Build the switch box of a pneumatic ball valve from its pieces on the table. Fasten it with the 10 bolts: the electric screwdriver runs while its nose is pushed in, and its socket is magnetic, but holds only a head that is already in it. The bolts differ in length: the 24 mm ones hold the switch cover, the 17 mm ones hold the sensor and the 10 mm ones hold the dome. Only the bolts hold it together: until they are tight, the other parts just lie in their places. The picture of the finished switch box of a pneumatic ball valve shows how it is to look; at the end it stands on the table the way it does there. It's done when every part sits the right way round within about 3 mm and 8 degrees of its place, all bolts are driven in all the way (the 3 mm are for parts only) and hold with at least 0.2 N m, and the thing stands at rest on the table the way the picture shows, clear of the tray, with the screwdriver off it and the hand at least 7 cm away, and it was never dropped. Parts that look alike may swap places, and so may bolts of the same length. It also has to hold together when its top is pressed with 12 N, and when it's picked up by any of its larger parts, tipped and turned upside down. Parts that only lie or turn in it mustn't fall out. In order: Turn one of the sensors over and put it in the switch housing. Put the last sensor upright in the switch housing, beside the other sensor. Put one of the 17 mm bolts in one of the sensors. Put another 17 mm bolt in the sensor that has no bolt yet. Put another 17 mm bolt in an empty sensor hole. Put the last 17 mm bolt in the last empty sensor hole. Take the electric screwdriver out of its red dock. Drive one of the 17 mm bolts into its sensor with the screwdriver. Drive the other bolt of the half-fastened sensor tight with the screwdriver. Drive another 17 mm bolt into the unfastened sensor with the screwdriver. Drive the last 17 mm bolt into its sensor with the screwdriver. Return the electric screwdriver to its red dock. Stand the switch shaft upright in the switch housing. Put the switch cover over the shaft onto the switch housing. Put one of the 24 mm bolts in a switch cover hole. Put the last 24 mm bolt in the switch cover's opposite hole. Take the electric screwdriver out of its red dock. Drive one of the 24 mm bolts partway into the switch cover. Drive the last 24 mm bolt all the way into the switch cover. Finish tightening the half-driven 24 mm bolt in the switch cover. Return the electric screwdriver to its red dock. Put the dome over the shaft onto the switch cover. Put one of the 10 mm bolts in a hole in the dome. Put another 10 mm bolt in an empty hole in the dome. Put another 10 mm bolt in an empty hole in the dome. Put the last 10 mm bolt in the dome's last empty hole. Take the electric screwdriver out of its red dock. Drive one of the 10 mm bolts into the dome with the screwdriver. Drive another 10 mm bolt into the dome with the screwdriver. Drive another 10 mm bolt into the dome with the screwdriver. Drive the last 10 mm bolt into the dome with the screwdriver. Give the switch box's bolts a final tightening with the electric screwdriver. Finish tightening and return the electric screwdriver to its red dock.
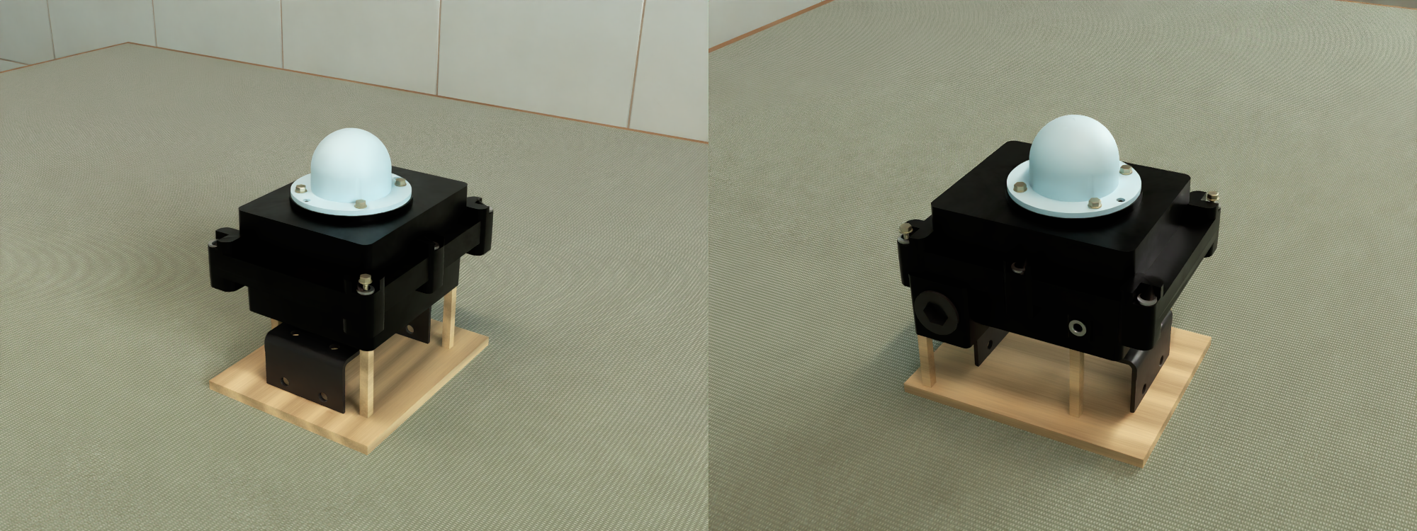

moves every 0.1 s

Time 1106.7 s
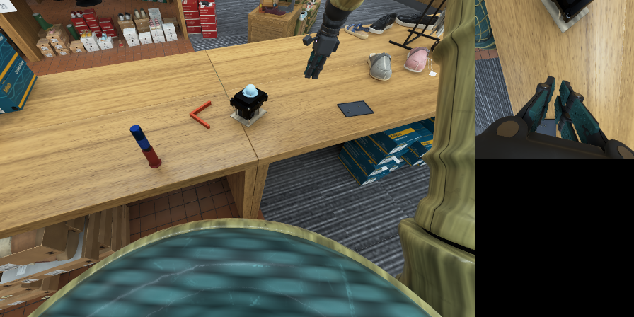C553 R577610446492600501514501599012e567493341

R544500512501531501500
R546499513501531501500
R545499512501532502500
R544500511502532502500
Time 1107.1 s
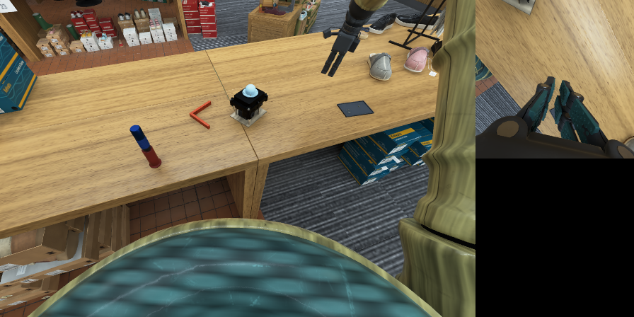C553 R596610451490599506558501581012e573498344

R545499511502532501500
R546498510502532501500e506512507
R546499510502532501500
R547498510502532500500
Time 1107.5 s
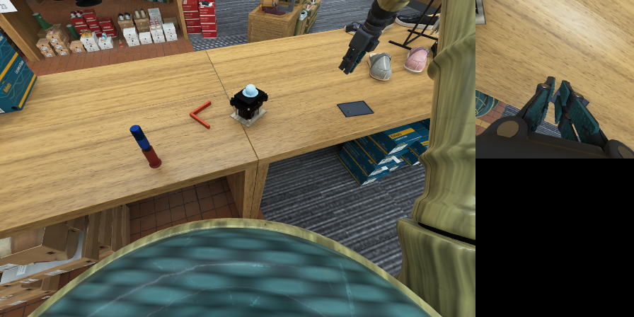C553 R614610456492599512587501550012e577503347

R548499509502531500500
R548499508503531500500
R547499507503532499500
R546501506503532499500
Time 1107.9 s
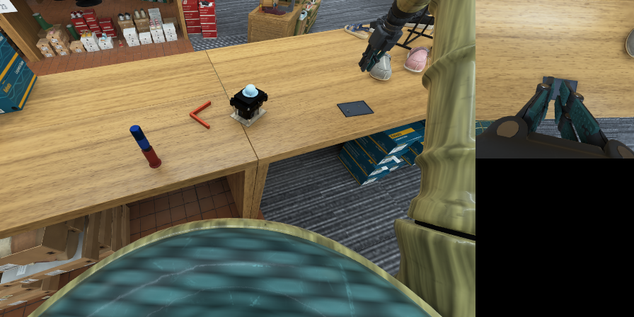C553 R637609460500598518600500498012e581510350

R544509504506531499500
R540520501509528498500
R529534499513520496500e497506504
R516544499515512493500
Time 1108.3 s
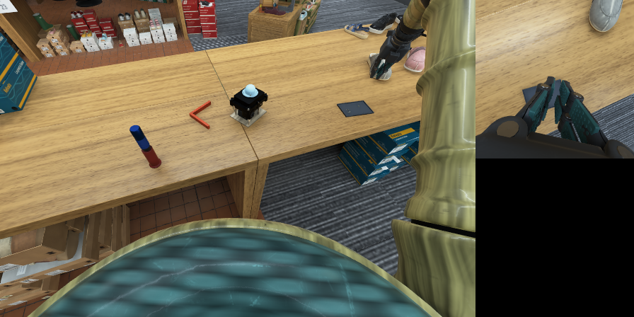C553 R652620460511595530593501463012e584516352

R505549498516505492500
R499550497516501493500
R498548495513500494500
R497543495510499495500
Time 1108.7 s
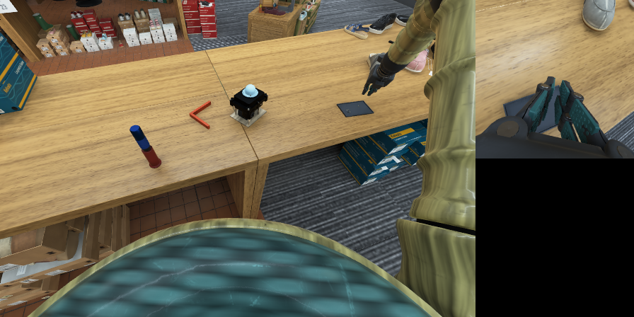C553 R653641459521585548592500460012e589518352

R495532497506499497500
R496520498
R497508500
hold
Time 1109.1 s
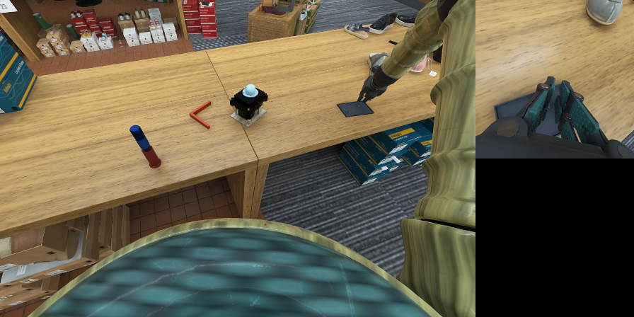C553 R653649459522583551592500460012e595521351

hold
hold
hold
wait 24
R500500499501500499500
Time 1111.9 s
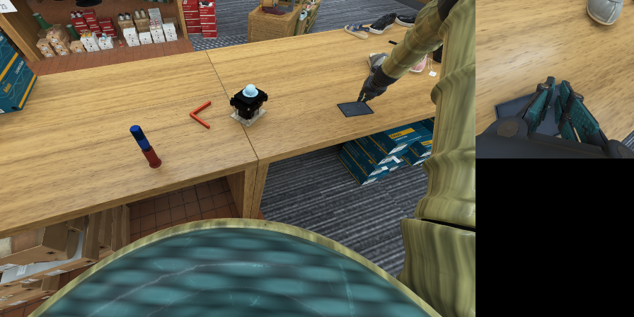C553 R652649459522583551592500461012e595521351

R499501497505499497500
R498503496510498496500
R499503494513498495500
R498504493515497494500e568508466
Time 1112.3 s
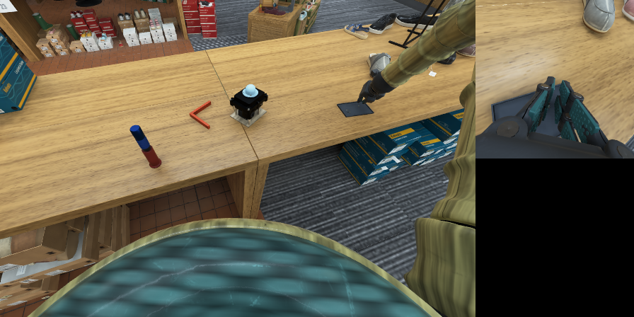C553 R652650457525575561593500462012e609520344

R496503494516497494500
R496502495517497495500
R497503495516497495500
R498504495515497495500e549535473
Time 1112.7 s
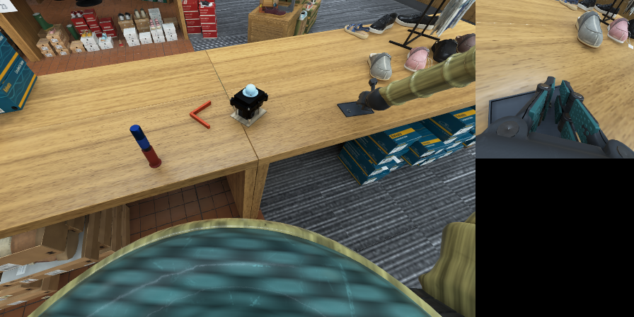C553 R651651455528557577594500466012e634528331

R499505497510498497500
R500507498
R499505499
R499502499501499500500
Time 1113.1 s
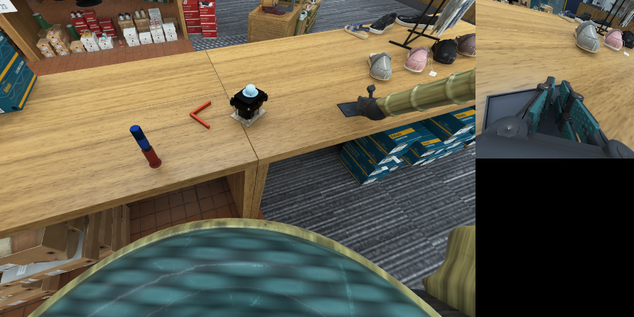C553 R651654454529549582595500467012e642536327

hold
hold
hold
hold
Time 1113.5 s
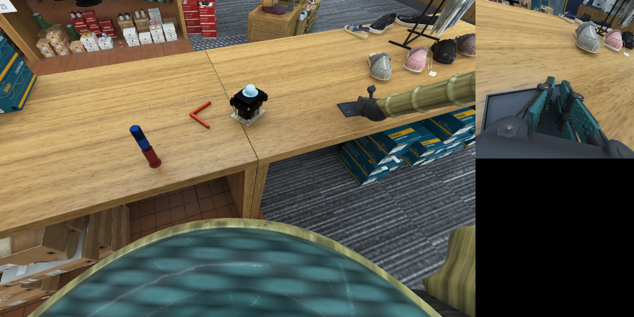C553 R651654454528548583595500468012e643536326

hold
hold
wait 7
R500500500500500500494
hold
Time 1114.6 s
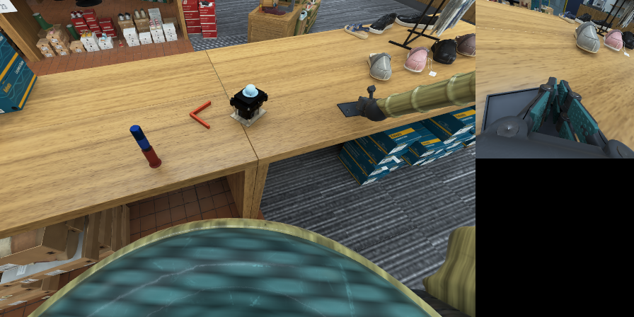C553 R651654454528548583595500468006e643536326

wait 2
R499499500
R499495500
R499491500
R499489500
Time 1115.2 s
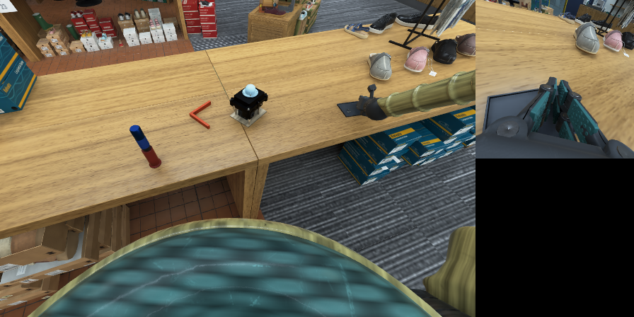C553 R651652454528548583595500468006e643535326

R499492499
hold
R500499500
hold
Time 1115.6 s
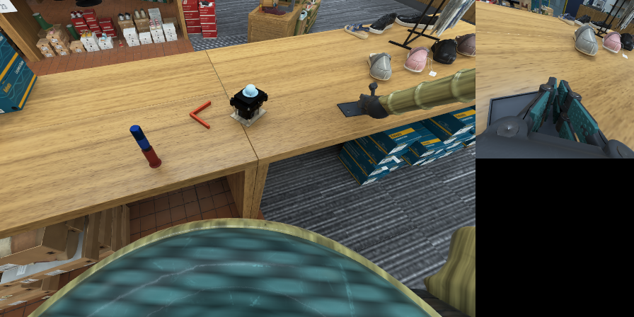C553 R651651454528548583595500468006e643533326

hold
hold
hold
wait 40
R497493500499498500500
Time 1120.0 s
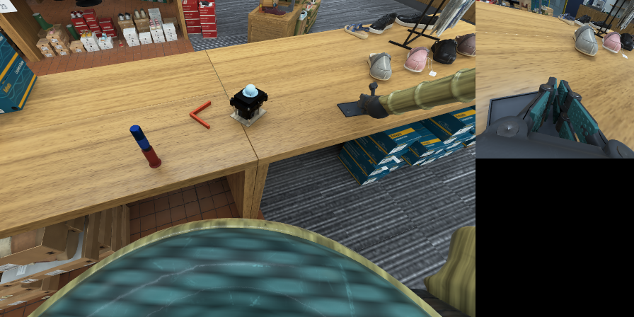C553 R651651454528548583595500468006e643533326

R494483499497496501500
R489469499495493501500
R484458499493489502500
R483451500492487502500
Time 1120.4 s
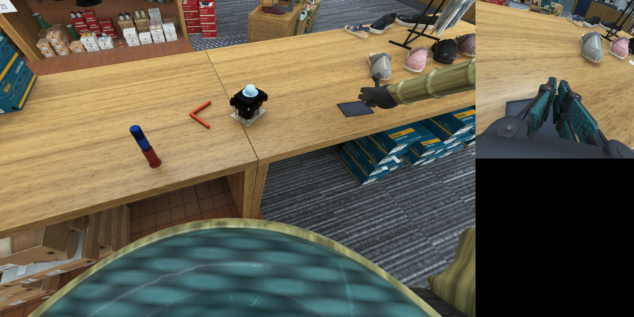C553 R647642454520553582597500476006e641522321

R483450500491486501500
R480450500490486501500
R476451500490485500500
R471453499490485500500
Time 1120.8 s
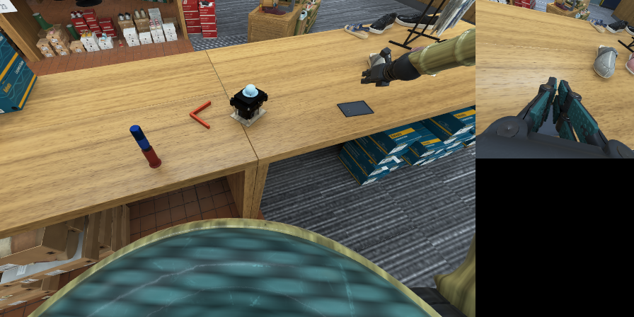C553 R638618454501565576600500499006e634505316

R466458499489485500500
R459463500489485499500
R453471500490485498500
R449475500490485498500e467480508
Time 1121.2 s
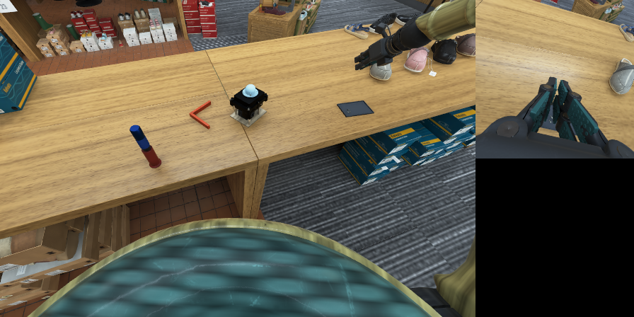C553 R621602453486575564598500521006e623493316

R448480500490485497500
R447483499491485497500
R446484497492486497500
R446483497492486497500
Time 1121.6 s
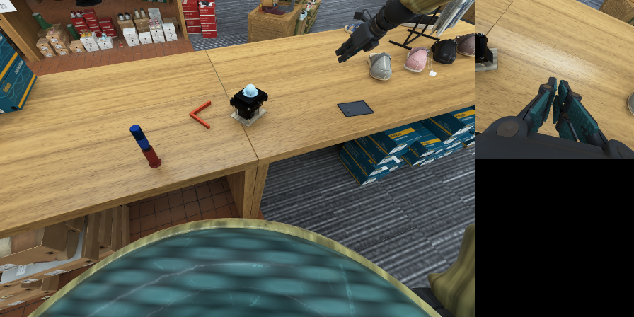C553 R599594452478584550591500541006e609486319

R446482498492486496500
R446484498492486495500
R447485497492486495500
R449485497493487495500
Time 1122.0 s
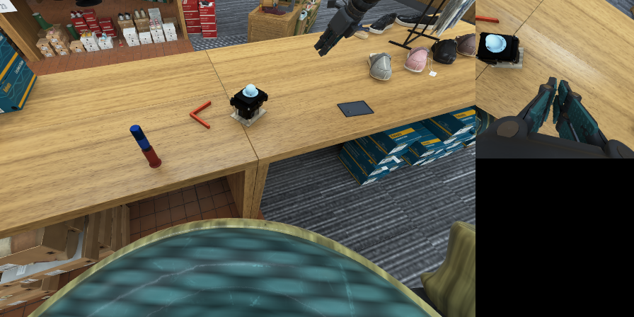C553 R576587451475591535581499559006e595482323

R449485497493487495500e463495510
R449485498493487495500
R449485497494486494500
R449485497494486494500
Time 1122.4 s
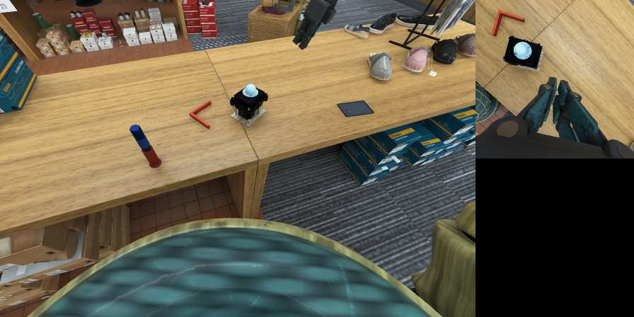C553 R554581450478595521567500574006e579480327

R449486496494487494500
R447489496495487493500
R445493495495486492500
R448502494495485492500
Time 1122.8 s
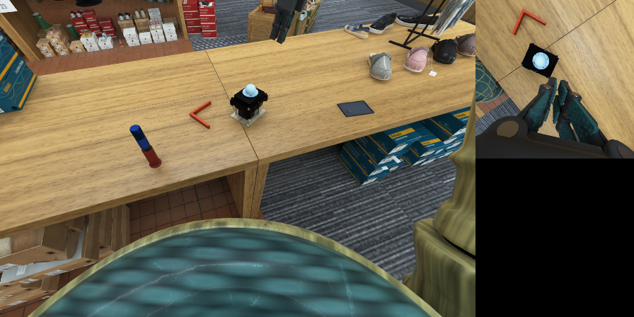C553 R532576448485598509551500586006e562480331

R453513493495484491500
R460525494496484491500
R465535495497485491500
R471542496497486491500
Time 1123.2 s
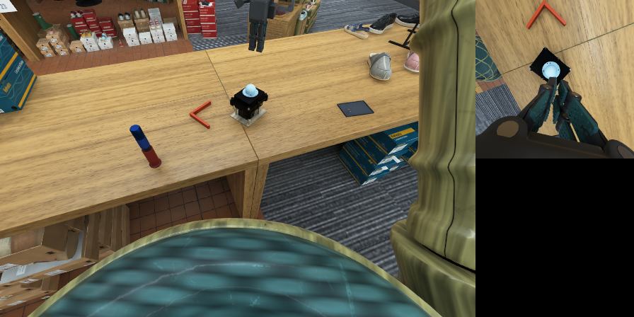C553 R514586445498600501529500596006e547486337

R475546496498486492500
R477548496499487492500
R478548495499487492500
R480548495500488492500
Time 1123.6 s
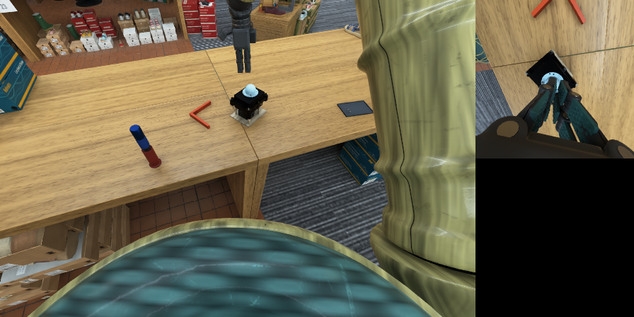C553 R503606444510599499509500600006e534496343

R484546495500490493500
R490537496500494496500
R497525498
R500513500501499500500
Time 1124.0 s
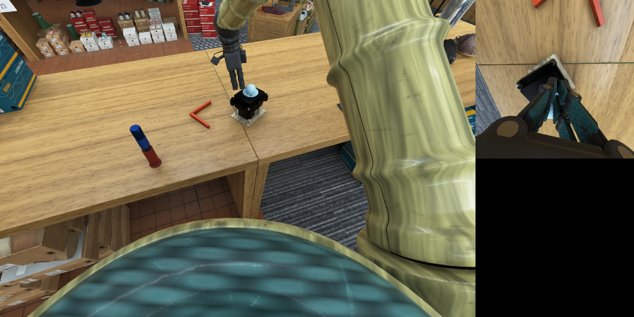C553 R499623442517599500500500600006e527504346

hold
R499500500500500500500
hold
hold
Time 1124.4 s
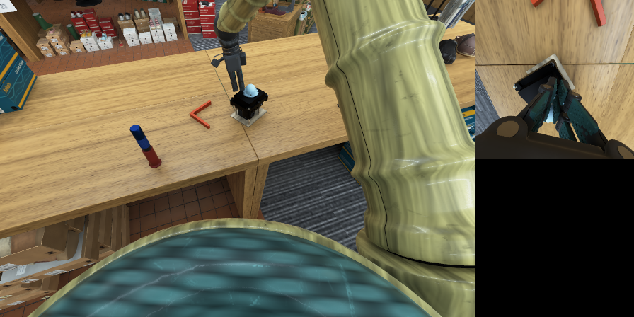C553 R499624442517599500499500600006e527505347

hold
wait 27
R500501499
R501503499
R501505500
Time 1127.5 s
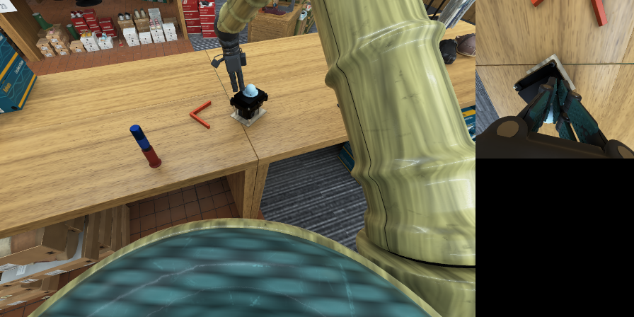C553 R499624442517599500499500600006e527505347

R500505500
R500504500
R500502500
hold
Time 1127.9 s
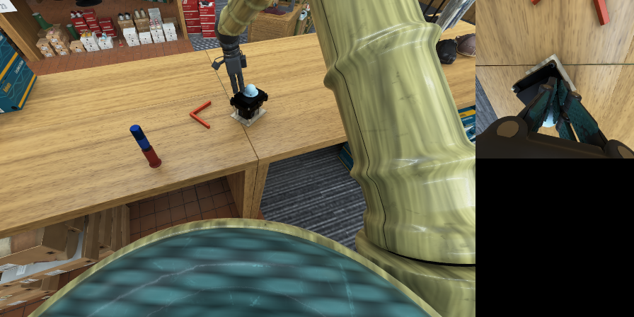C553 R499626442517599500499500600006e527506347

R500501500
hold
R500502500
R500502500
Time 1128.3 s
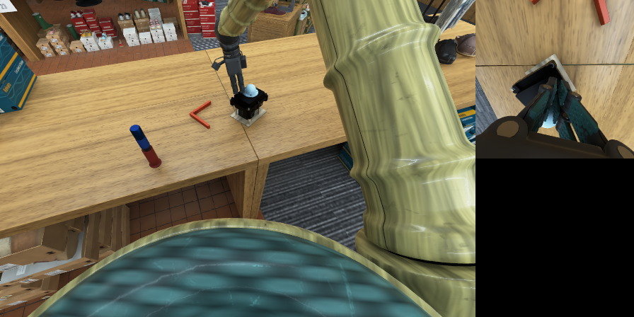C553 R499627442517599500499500600006e527506348

R500502500
hold
hold
hold
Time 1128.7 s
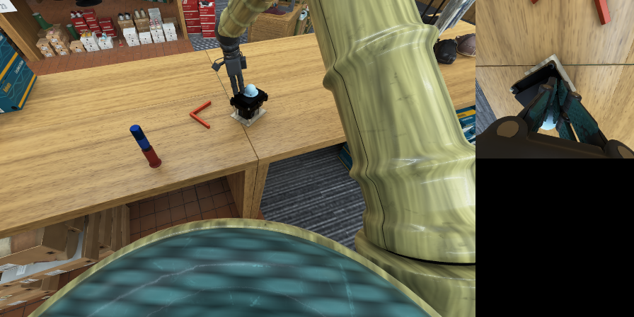C553 R499628442517599500499500600006e527506348

hold
R499500500500500500504
hold
R499498500
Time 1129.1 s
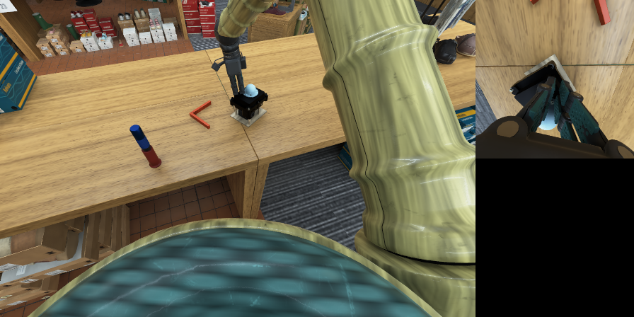C553 R499628442517599500499500600011e526506348

R497491500
R494486500
R493485500
R494489499
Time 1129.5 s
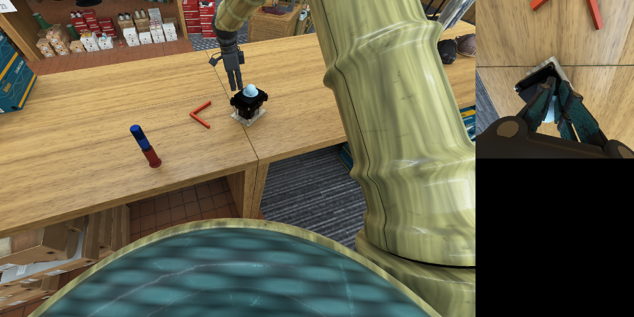C553 R497622443517599500499500600010e526504347

R497494500e502498500
hold
R500500500
hold
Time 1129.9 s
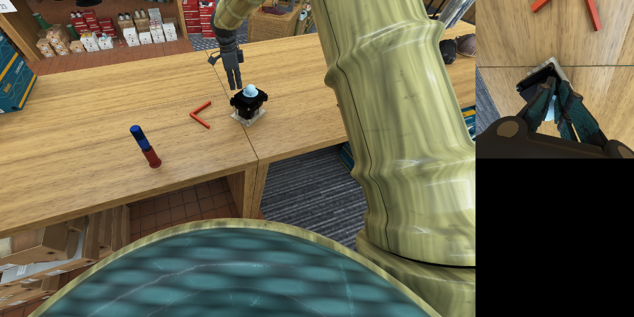C553 R496622442517599500499500600010e526504346

hold
hold
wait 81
R500497500500500500504
R500489500
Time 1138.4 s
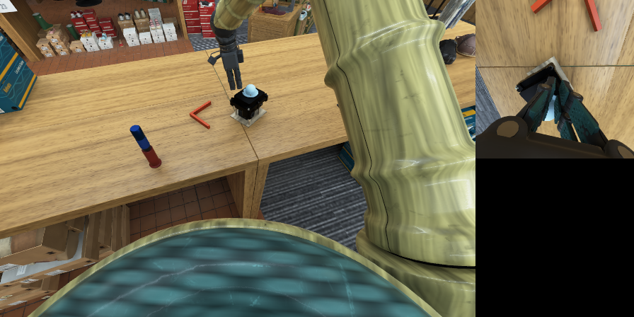C553 R496621442517599500499500600014e526504346

R500478500
R500465499
R500460499500500500497
R500463499
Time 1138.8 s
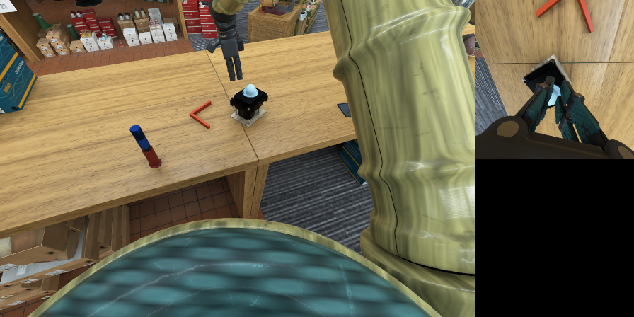C553 R496608442517599500499500600011e527498343

R499472500
R499482501
R500490501
hold
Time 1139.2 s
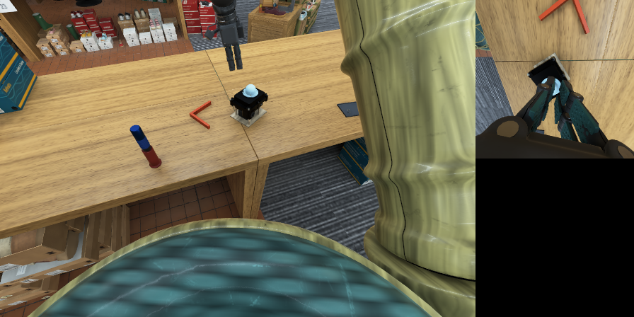C553 R496599443517599500499500600011e528495340

R500499499
hold
hold
hold
R502500501
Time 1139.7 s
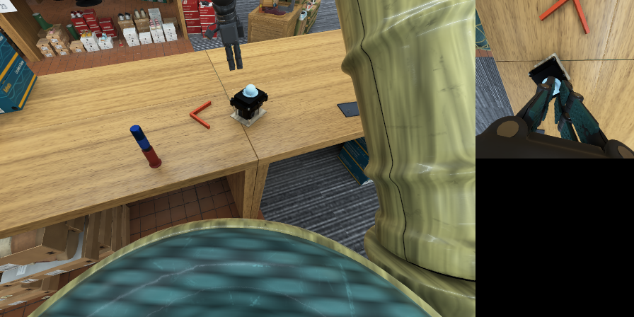C553 R496599442517599500499500600011e528494340

R505500502500501501500
R509499503500501502500
R515499505499501503500
R520498506499502504500e517500503
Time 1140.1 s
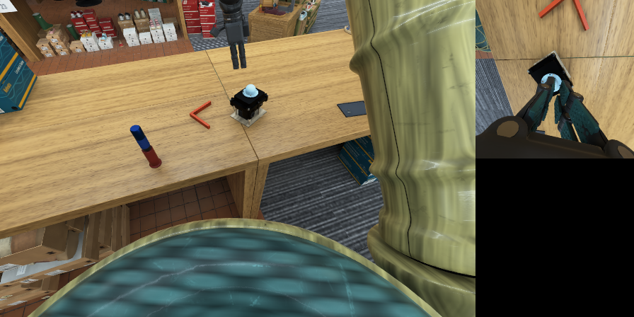C553 R501599444514599499501501600011e532495341

R525498508499502505500
R529497509500502506500e524499503
R534498510500503507500
R538499510499504508500e532501504
